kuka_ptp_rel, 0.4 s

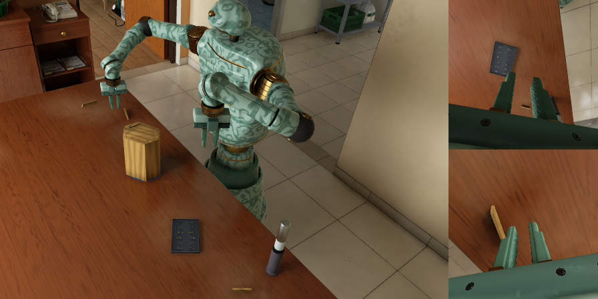R joints 87 75 -97 106 -124 86 -67, 432 -408 69, 0 0 -100, 97 -26 0, 18. L joints 116 66 -80 111 -130 142 -126, 429 332 342, 0 0 -100, -87 49 0, 24. Torso joints 278. Base. Camera 1064 1143 1133, -51 -59 -62, -80 60 9

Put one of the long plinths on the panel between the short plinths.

R: PTP_REL {A1 -0.70, A2 1.14, A3 -0.13, A4 1.72, A5 -0.47, A6 -0.72, A7 1.03}
R: GRIP(15.9)
L: PTP_REL {A1 0.02, A2 0.01, A3 0.02, A4 0.05, A5 0.01, A6 0.02, A7 0.03}
